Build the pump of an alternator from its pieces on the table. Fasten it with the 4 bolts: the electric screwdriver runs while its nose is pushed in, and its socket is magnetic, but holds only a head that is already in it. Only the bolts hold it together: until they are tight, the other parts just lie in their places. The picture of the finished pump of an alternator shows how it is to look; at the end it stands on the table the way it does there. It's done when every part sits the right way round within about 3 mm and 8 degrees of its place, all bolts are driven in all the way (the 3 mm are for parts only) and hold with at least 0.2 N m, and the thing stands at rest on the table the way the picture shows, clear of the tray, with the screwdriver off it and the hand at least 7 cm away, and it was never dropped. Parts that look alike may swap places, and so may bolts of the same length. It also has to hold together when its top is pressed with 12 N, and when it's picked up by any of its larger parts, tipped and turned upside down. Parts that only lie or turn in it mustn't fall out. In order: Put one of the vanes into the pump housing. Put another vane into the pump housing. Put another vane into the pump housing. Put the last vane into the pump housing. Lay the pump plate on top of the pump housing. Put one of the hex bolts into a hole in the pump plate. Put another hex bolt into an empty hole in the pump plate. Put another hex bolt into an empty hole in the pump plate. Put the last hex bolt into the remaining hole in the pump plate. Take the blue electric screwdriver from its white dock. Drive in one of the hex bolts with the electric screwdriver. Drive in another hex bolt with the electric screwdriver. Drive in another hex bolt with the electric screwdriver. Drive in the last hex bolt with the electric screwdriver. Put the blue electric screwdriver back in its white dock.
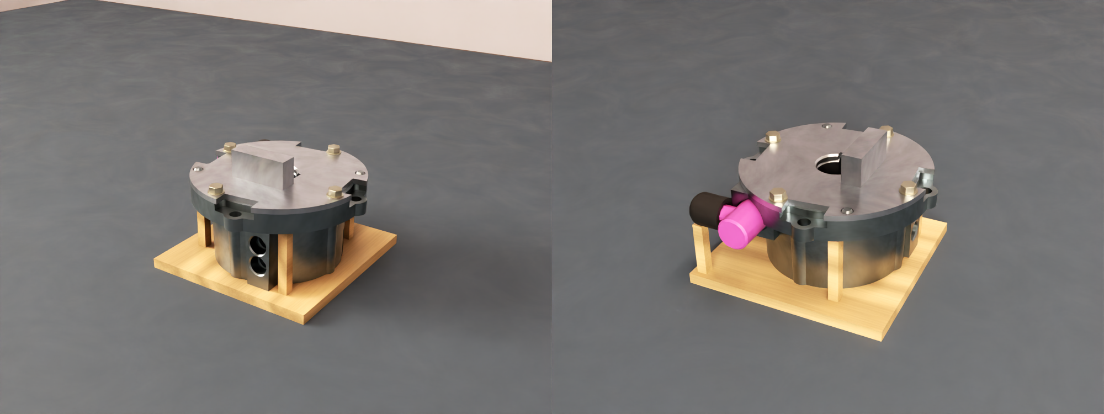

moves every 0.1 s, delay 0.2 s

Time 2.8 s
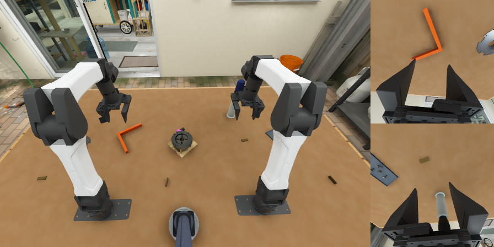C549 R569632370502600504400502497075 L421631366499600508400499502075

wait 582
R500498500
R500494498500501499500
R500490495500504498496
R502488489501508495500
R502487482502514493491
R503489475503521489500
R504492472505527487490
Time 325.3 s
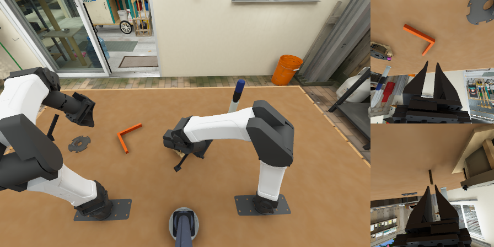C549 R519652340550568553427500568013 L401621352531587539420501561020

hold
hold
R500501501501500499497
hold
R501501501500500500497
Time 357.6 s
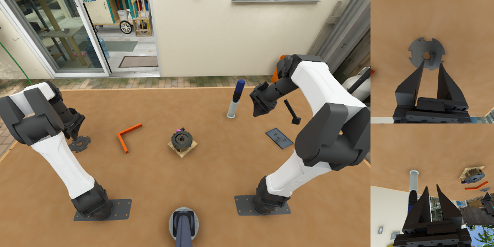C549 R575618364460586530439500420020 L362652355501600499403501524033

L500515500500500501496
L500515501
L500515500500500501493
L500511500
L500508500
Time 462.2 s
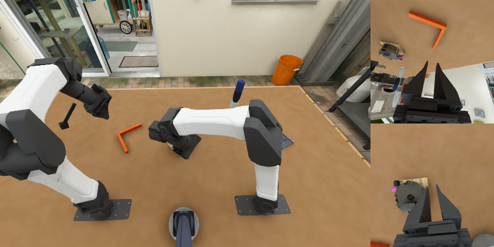C549 R518637346534589530570498429019 L416617360538587533435500576021

R554507517497531507500
R556508518498532507500
R555509517499533506500
R554508515500533506503
R554507510500533506500
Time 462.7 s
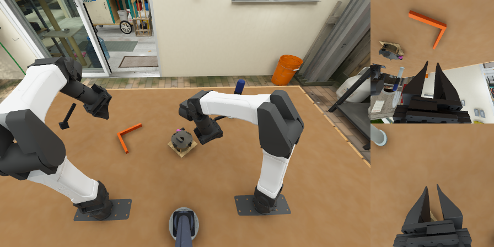C549 R544640355534594509529499404022 L416617360538587533435500576021

R555507506500533507500
R556508503501534507500
R556508501502534507500
R555506500502533506500
R555506500503533506500
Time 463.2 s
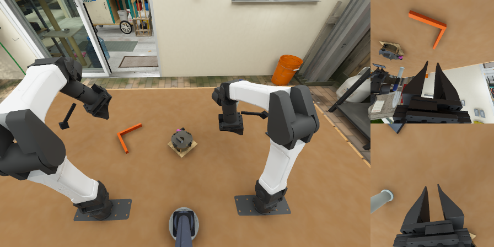C549 R571644359523597494476500403025 L416617360538587533435500576021

R556507500504534506505
R557508500505534506500
R558507501506533506497
R559507503507532506500
R554506504507528505500
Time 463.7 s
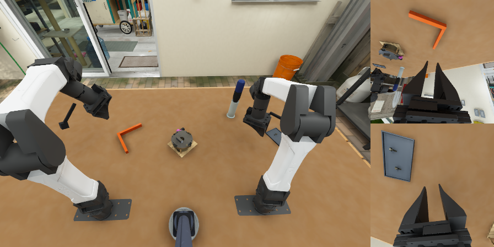C549 R598647359508599491429500429030 L416617360538587533435500576021

R548507505506524504500
R539507504505518502500
R530507502504512501500
R520506500503506501500
R512505499
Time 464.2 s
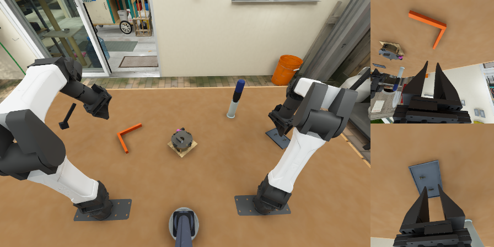C549 R621650360500600499408500461027 L416617360538587533435500576021

R506504499
R503503500
R501503500
hold
hold
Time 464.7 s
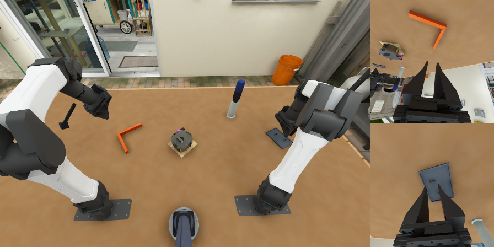C549 R625652360499600501407500464027 L416617360538587533435500576021

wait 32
R500503501
R500506501
R500510501
R500513501500499501500
R500515501
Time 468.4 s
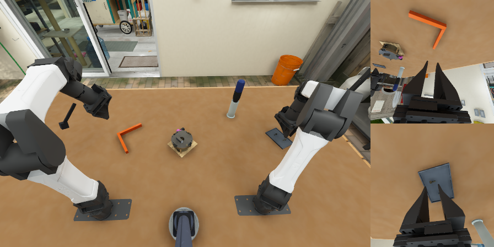C549 R625653360499600501407500464027 L416617360538587533435500576021

R499515501
R499512501
R500509500
hold
hold
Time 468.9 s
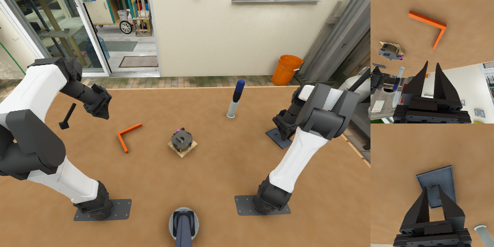C549 R625659360499600501407499464027 L416617360538587533435500576021

R499502501
R499502501500500500497
R500502501
R500502501500500500497
R500502501
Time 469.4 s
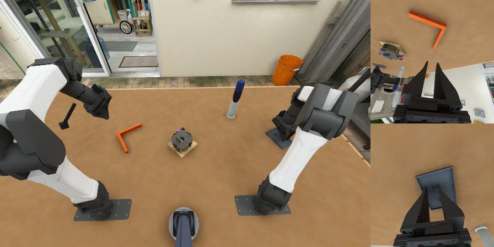C549 R625659360499600501407499464024 L416617360538587533435500576021

R500502500501500500497
hold
R500500501500500500497
hold
R500500500500500501497
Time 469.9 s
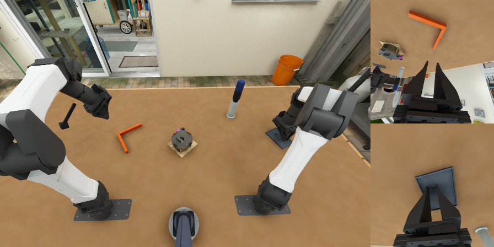C549 R625660360499600501407500464016 L416617360538587533435500576021

hold
R499501500
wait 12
R499499500500501500500
R498496499500502500500
R499494499500507500500
R499494499499513500500
R499496500499520500500
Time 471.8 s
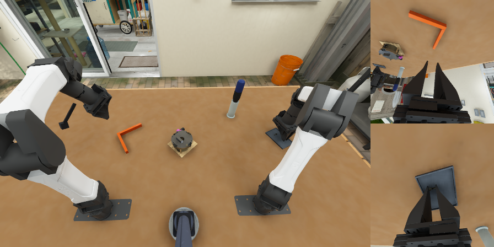C549 R625659360499600501406499465016 L416617360538587533435500576021

R499498500499527500500
R499498501499533500500
R500499501499537500500
R500500501499538500500
R500500501499538500500
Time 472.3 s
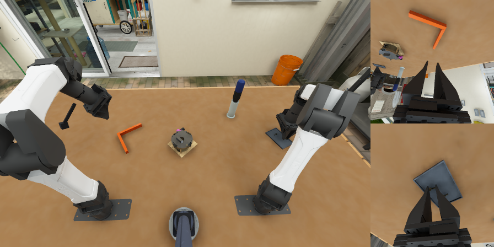C549 R624657360499600501400499503016 L416617360538587533435500576021

R500501502500535499500
R500502503500530499500
R500504502500522500500
R500505500500514500500
R500505500500508500500
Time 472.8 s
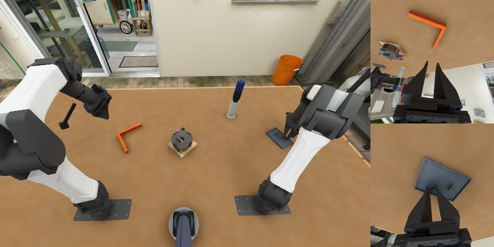C549 R625658361500600501417499555016 L416617360538587533435500576021

R500504500
hold
R500502501500501500505
hold
hold
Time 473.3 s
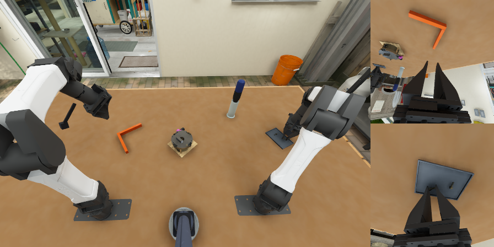C549 R625659361500600501422499563017 L416617360538587533435500576021

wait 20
R500498500500500500500
R500493500501498501500
R501486500502495501500
R500481501505490502500
R499477501508484504500
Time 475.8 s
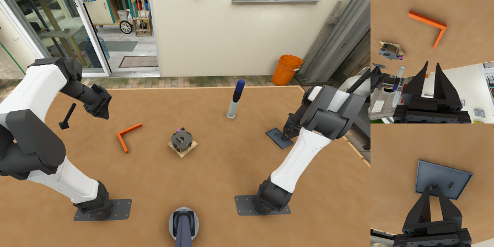C549 R625658361499600502421499561021 L416617360538587533435500576021

R498475501510477505500
R498476501513472506500
R498479501515469506500
R498483501516468506500
R498486502516468505503
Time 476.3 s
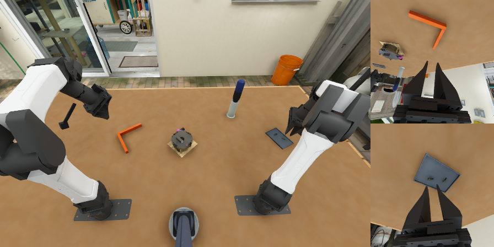C549 R624647361489598516405485527021 L416617360538587533435500576021

R497489501516468505500
R496491501518468504497
R497492501519469504500
R497494501520470504500
R497497501521471504500
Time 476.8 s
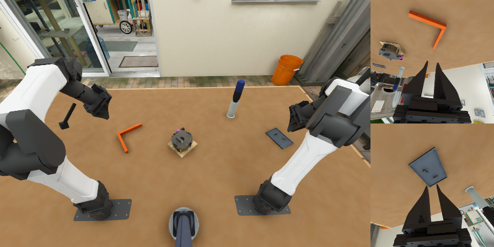C549 R624643362470590531407479471021 L416617360538587533435500576021

R497501500523473504500
R498505500522476504500
R498507500522479504503
R500509500518483503500
R502509499514488503497
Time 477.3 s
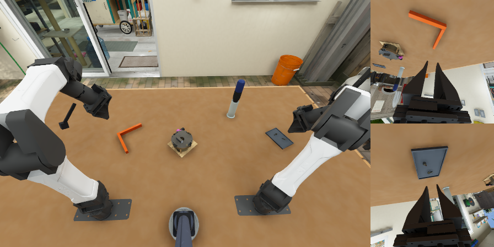C549 R623644362450576542429492430023 L416617360538587533435500576021

R504508498508494502500
R504506497504497501500
R503504497
R502503498
hold
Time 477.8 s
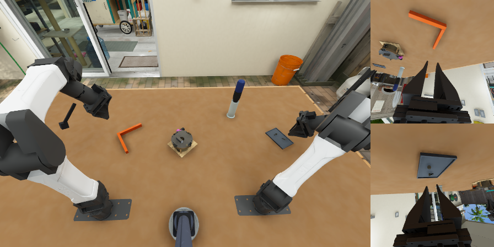C549 R625647361444569545438500422020 L416617360538587533435500576021

R500501499500500501503
hold
R499500500500500500497
hold
hold
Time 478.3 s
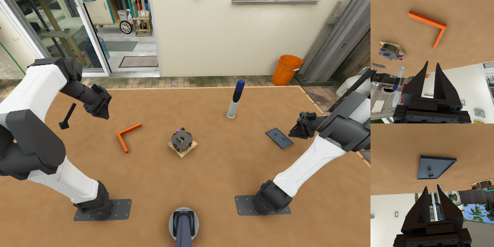C549 R625648360444569545438500422020 L416617360538587533435500576021

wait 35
R500502501
R500505502501499500500
R501510502501498500504
R500516502
R499519501500498500500
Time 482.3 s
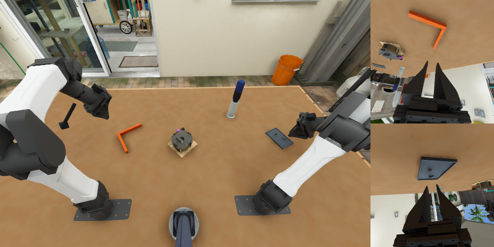C549 R626649360443569545438501421023 L416617360538587533435500576021

R499519501
R500517500
R500514500
R500510500500499499493
R501506500
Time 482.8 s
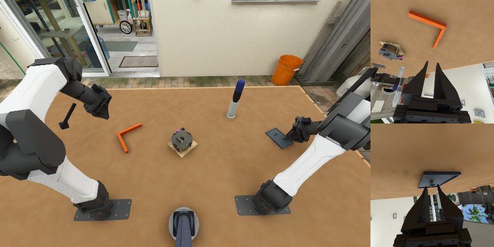C549 R625657361443569544439500421024 L416617360538587533435500576021

R501504500
R501503500
hold
R501502499500499500493
hold
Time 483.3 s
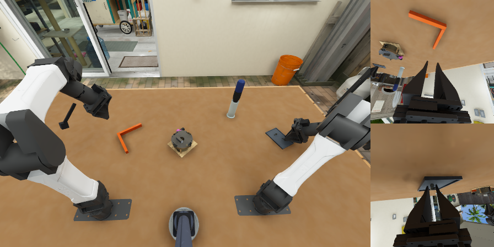C549 R625658361443569544440501420017 L416617360538587533435500576021

R500501500
hold
R501501500500500500497
hold
R500501500500500500497
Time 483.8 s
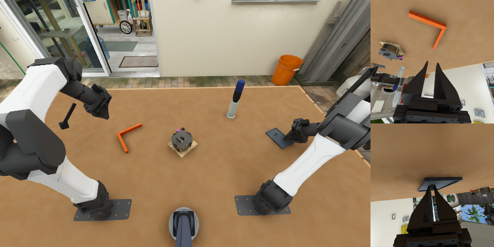C549 R625659361442569544440501420008 L416617360538587533435500576021

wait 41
R500500500
R499496500
R496490500498501500500
R490483500495502501500
R482478500491504501500
R471475499486506502500
R461472498482508501500
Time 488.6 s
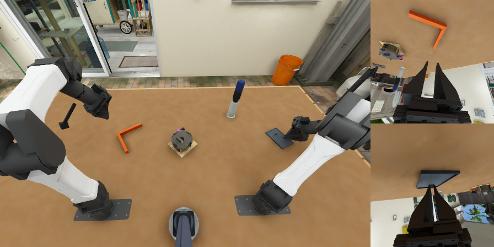C549 R622654361443571541438496422008 L416617360538587533435500576021

R453472497478509501500
R449472497476511500500
R445475497476512499500
R444477498476513497500
R442480498476515495500
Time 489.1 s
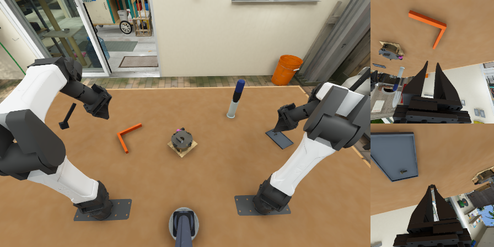C549 R600641361447581525427472437008 L416617360538587533435500576021

R442483498477516493500
R441487498477517492500
R441491499478518491500
R440493499479519489500
R440495499482520488500
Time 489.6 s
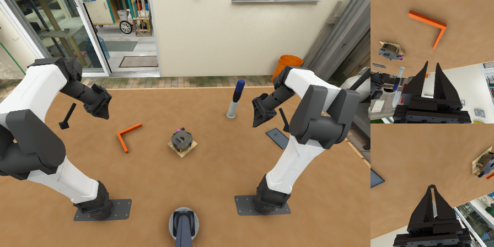C549 R572633361460591507412464471008 L416617360538587533435500576021

R441495500485521487500
R441494501488523486500
R441494502491524485500
R441495502494525485500
R441497501496526486500
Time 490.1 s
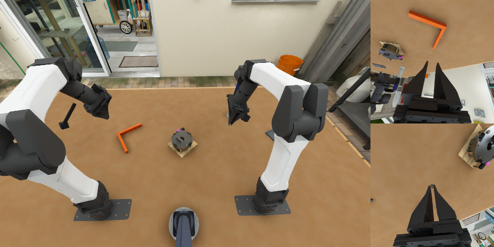C549 R544630362479598498403479511008 L416617360538587533435500576021

R441501501498526486500
R442505502500527487500
R443509503502528488500
R443512502504529489500
R443515501505528489500
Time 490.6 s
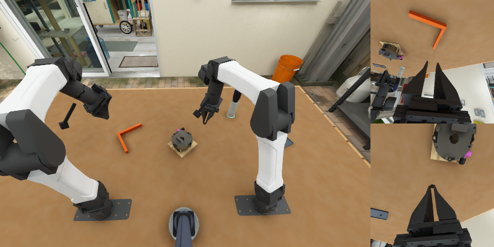C549 R515631363498600503415497552008 L416617360538587533435500576021

R449517500506525491500
R456518500506522493500
R467515499505516495500
R476512498504511497500
R485508496502506499500
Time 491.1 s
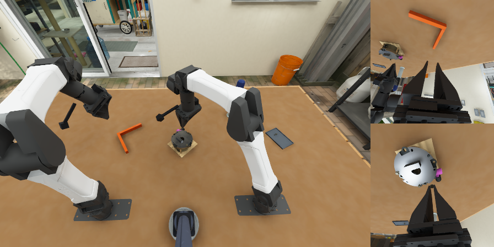C549 R492638364510599511440497580008 L416617360538587533435500576021

R492505496
R496504497
R498504498
hold
hold
